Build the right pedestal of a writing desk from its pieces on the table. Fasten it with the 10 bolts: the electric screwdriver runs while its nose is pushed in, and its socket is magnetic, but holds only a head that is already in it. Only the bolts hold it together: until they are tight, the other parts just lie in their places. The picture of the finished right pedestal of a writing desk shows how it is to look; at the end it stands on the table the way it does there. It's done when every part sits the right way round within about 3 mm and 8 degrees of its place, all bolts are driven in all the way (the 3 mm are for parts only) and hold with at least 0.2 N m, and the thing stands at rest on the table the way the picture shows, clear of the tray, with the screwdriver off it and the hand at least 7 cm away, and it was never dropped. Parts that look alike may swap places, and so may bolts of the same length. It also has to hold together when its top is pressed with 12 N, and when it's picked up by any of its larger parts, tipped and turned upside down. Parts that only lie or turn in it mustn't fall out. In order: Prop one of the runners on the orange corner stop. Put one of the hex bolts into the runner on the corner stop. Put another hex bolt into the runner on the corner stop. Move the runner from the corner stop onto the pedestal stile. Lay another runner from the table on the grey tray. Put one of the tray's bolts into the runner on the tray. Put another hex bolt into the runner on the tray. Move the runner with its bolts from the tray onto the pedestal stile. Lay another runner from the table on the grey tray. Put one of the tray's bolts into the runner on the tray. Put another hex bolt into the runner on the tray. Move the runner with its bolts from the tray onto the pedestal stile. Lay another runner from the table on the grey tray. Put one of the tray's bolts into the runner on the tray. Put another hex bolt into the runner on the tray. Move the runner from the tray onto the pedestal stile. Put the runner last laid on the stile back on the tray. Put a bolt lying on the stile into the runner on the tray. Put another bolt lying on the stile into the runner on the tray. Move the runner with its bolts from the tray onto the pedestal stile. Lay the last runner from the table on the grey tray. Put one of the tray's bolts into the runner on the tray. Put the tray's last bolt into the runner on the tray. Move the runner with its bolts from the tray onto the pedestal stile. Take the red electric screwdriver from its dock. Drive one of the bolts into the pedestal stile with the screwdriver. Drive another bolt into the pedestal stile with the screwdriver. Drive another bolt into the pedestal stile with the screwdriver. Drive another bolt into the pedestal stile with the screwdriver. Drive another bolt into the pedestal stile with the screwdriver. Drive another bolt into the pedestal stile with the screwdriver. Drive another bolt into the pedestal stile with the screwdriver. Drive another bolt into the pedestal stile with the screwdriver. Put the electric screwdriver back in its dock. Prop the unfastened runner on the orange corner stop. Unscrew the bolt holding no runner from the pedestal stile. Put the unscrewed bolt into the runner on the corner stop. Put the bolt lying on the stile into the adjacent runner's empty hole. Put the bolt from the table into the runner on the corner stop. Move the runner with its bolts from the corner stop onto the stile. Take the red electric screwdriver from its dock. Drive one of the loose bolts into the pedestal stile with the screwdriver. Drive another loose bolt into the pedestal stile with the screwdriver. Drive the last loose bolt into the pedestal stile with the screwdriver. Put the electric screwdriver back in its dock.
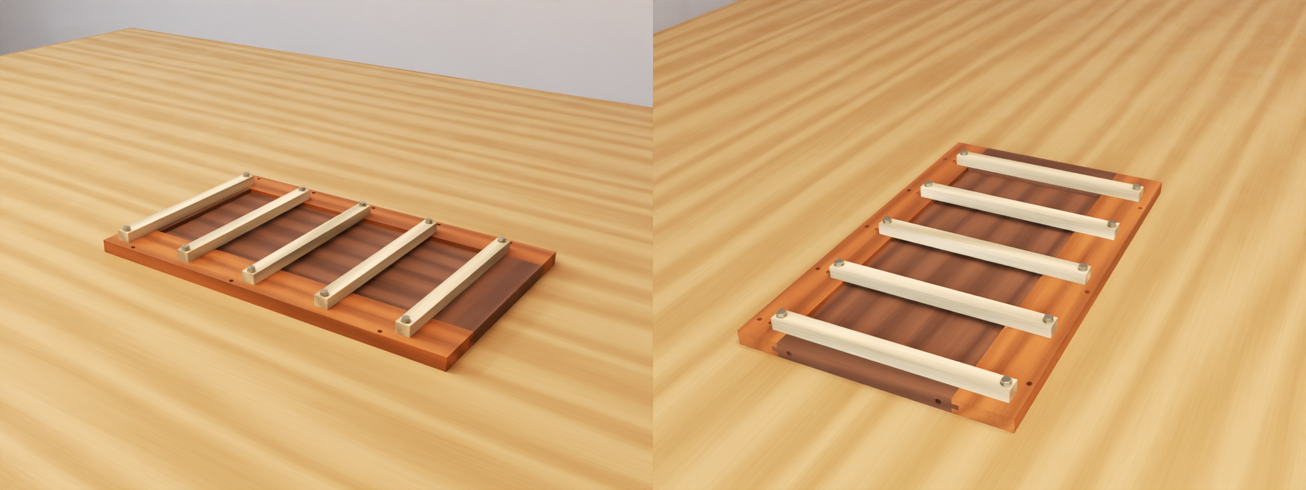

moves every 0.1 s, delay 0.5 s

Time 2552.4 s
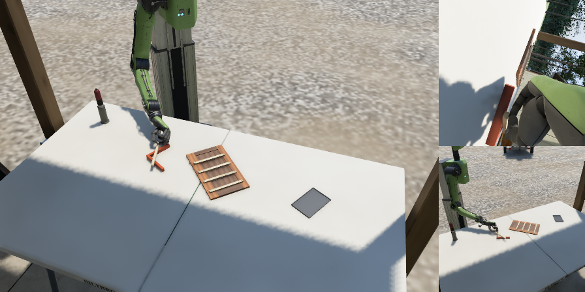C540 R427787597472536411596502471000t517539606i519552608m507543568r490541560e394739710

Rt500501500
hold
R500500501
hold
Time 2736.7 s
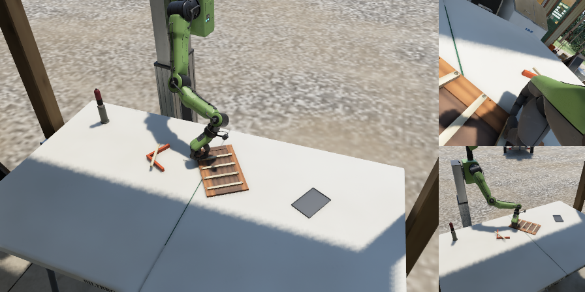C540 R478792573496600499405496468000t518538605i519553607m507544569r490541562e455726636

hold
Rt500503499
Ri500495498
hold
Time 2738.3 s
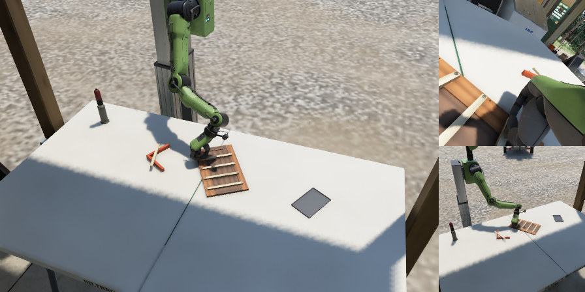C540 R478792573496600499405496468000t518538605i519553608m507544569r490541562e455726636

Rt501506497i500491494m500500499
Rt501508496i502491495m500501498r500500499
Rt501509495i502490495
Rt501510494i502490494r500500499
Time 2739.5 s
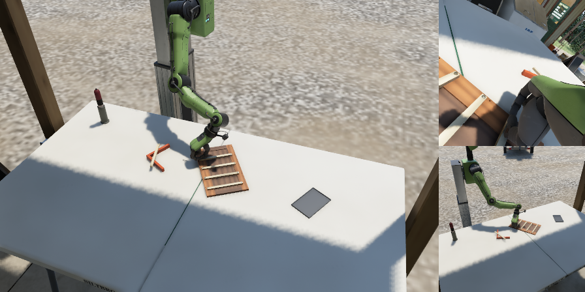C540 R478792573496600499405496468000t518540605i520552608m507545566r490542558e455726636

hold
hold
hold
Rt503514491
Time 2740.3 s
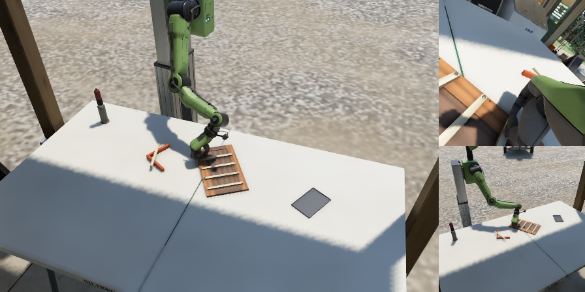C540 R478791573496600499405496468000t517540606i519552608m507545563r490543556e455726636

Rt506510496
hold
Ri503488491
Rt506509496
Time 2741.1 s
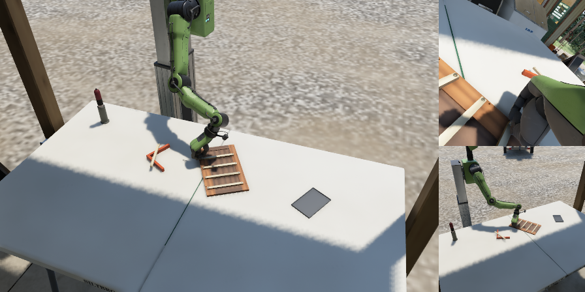C540 R478792574496600499405496468000t513548601i520545605m507545563r490543556e455726636

Rm500499507r500499506
hold
Rm500500503r500500503
hold
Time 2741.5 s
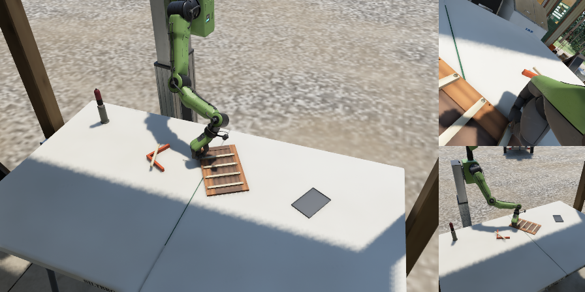C540 R478792574496600499405496468000t513548601i520545605m506544565r490542558e455726636

R499501500
hold
hold
Rt504496503m500500501
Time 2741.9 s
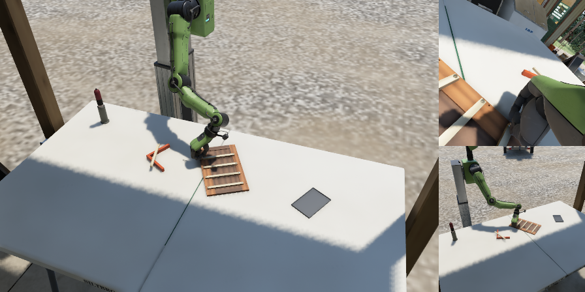C540 R478792574496600499405496468000t513547603i520547606m506543572r490540564e455726636

Rt504498502i500501500
Rt504506497i501493495m500500498r500500498
Rt504511494i502488491m500500497r500500497
Rt503509495i501489493m500500497r500500497
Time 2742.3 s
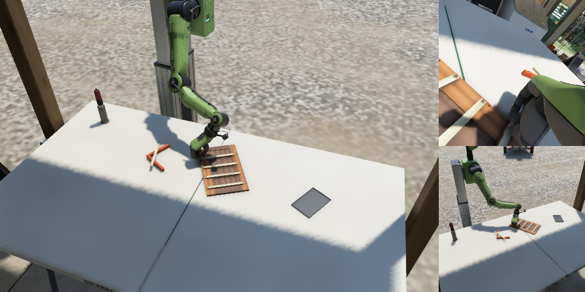C540 R478791573496600499405496468000t514547603i520548607m506543574r490540566e455726636

Rt504506497i501492494m500500498r500500498
Rt504501500i500497497m500500499r501500500
Rt503492502i499506500m500500502r500500502
Rt502488503i499511501m500500504r500500504
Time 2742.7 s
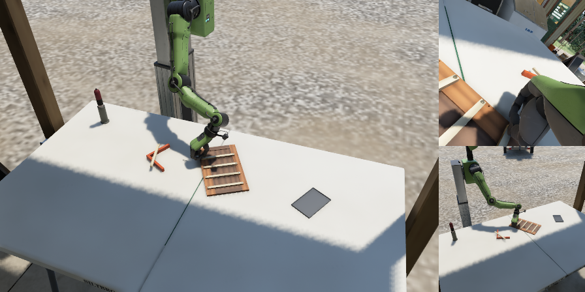C540 R478791573496600499405496468000t516546604i520550607m506543573r490540565e455726636

Rt502488503
Rt502489504i499506501
hold
Rt502491505
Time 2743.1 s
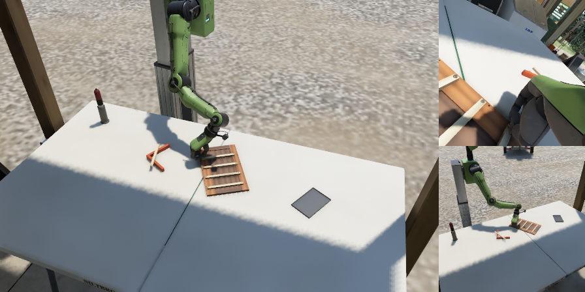C540 R478792574496600499405496468000t514546603i520550607m506543571r490540563e455726636

hold
Rt500491505
Rt499490505
Rt499489505
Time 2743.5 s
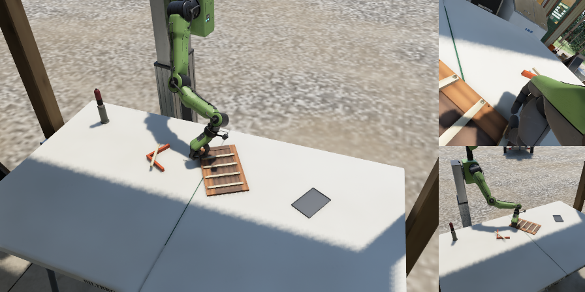C540 R477791573496600499405496468000t517538603i518560608m506543574r490540566e455726636

hold
Rt498490505
Rt498490505
Rt498491504
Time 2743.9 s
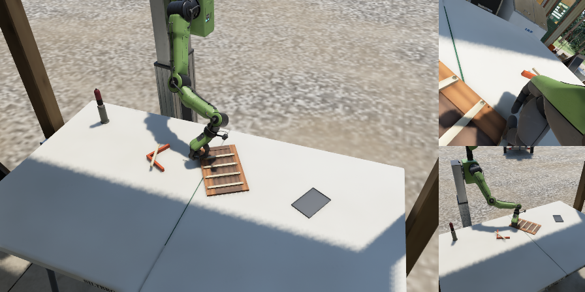C540 R477791573496600499405496468000t519537604i518560608m506543574r490540566e455726636

Rt498491504
Rt498493503
Rt498495502
Rt499496501
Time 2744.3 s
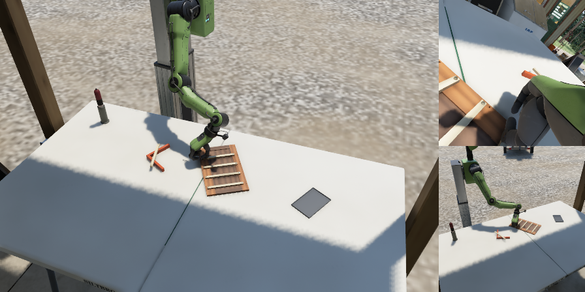C540 R478791573497600499405496468003t519534605i518560608m506543574r490540566e456726636

Rt499499500
hold
Rt500501500
hold
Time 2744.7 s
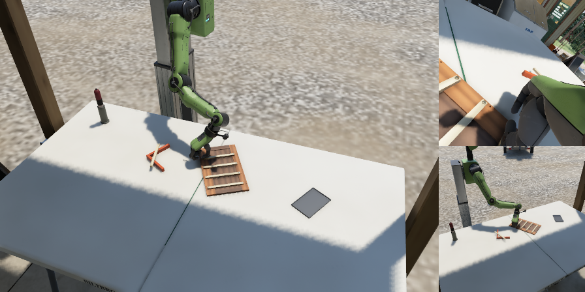C540 R478791573497600499405496468007t517530605i518561608m506543574r490540566e456726636

hold
Rt501500501
hold
hold
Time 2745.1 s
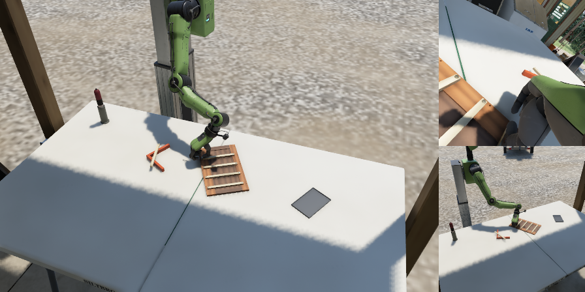C540 R478791573497600499405496468008t516529604i518561608m506543574r490540566e456726636

hold
hold
hold
hold
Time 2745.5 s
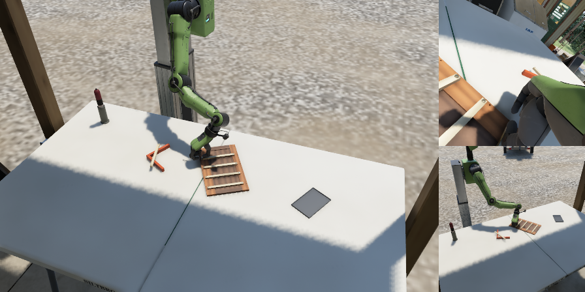C540 R478791574496600499405496468007t517530604i518561608m506543574r490540566e455726636

hold
hold
hold
hold
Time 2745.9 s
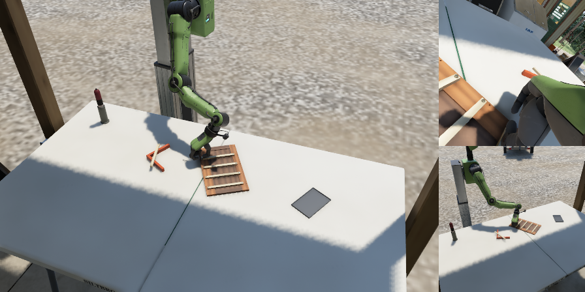C540 R478791574496600499405496468007t517530604i518561608m506543574r490540566e455726636

hold
hold
hold
hold
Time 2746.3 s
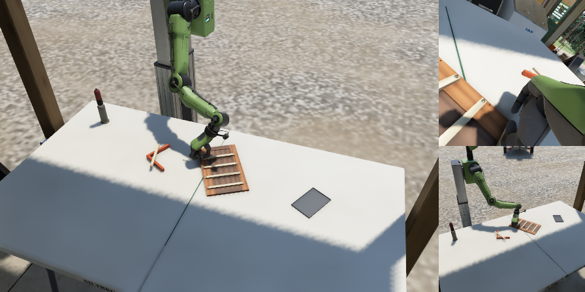C540 R478791574496600499405496468008t517530604i518561608m506543574r490540566e455726636

hold
hold
hold
hold
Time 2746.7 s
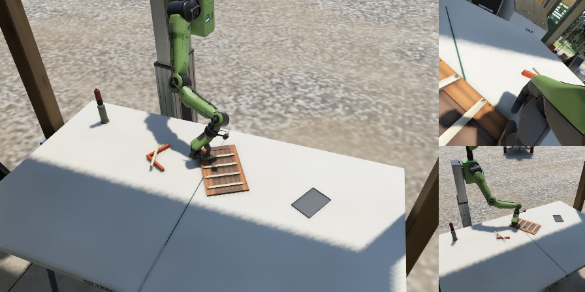C540 R478791574496600499405496468008t517530604i518561608m506543574r490540566e455726636

hold
hold
R498502500
R501503503
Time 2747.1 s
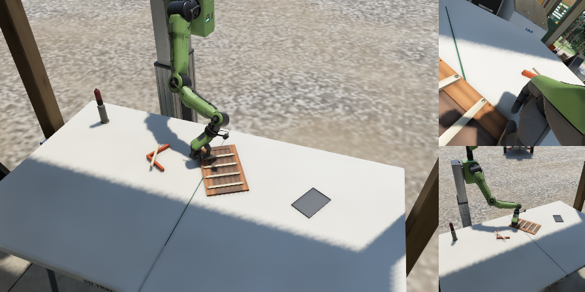C540 R478791574496600499405496468008t517530604i518561608m506543574r490540566e455726636

R504503505501500499500
R503503504
R501503502t499501501
Rt500503501
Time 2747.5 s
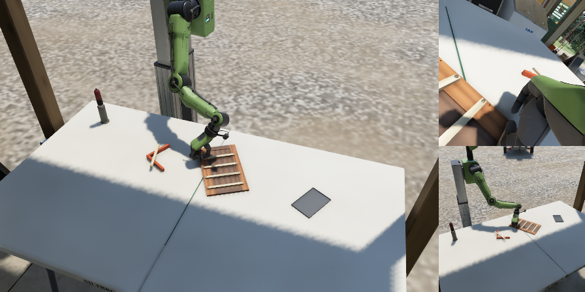C540 R478791574496600499405496468008t518529604i518561608m506543574r490540566e455726636

hold
R499500500
Rt500501501
hold
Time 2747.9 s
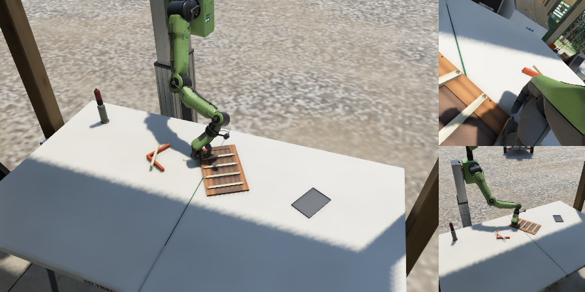C540 R479792575497600500405497468007t517530605i518561608m506543574r490540566e456727637

R500500500
Rt501501500
hold
Rt501501500
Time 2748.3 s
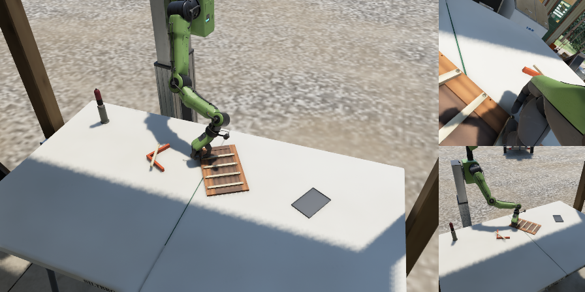C540 R479793575497600500405497468005t517532606i518561608m506543574r490540566e456727637

hold
hold
hold
hold
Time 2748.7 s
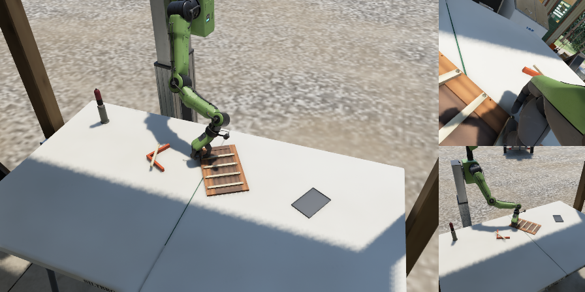C540 R479793575497600500405497468004t517533606i518561608m506543574r490540566e456727637

hold
hold
Rt500501500
hold
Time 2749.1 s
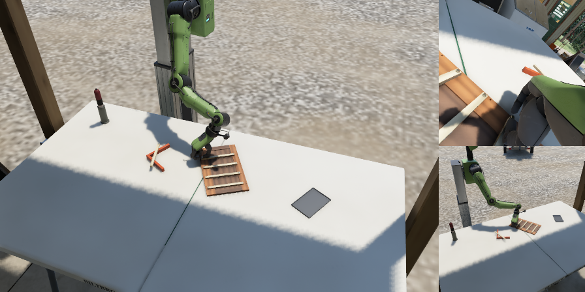C540 R479792575497600500405497468004t518533606i518561608m506543574r490540566e456727637

hold
hold
hold
hold
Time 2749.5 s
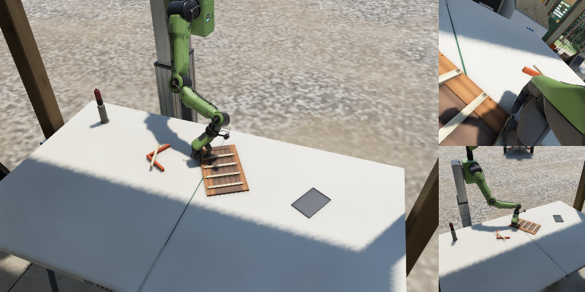C540 R479793575497600500405497468004t518533606i518561608m506543574r490540566e456727637

Rt501502500
hold
hold
hold
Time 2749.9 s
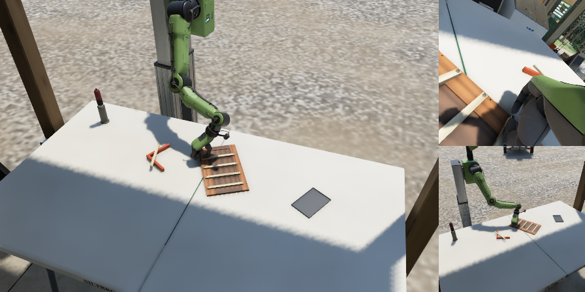C540 R479792575497600500405497468004t517533606i518561608m506543574r490540566e456727637

hold
hold
Rt500501499
hold
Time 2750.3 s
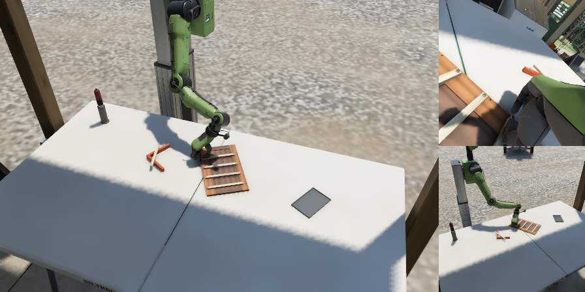C540 R479792575497600500405497468004t518533607i518561608m506543574r490540566e456727637

hold
hold
hold
hold
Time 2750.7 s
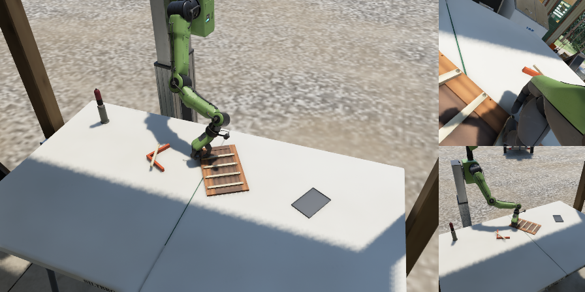C540 R479792575497600500405497468004t518534607i518561608m506543574r490540566e456727637

hold
hold
hold
R502500500
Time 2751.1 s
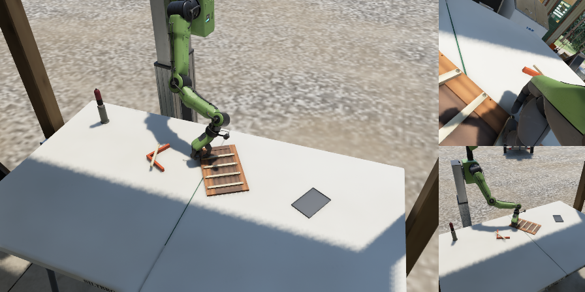C540 R479793575497600500405497468004t518533606i518561608m506543574r490540566e456727637

hold
R502500500
hold
R501499500
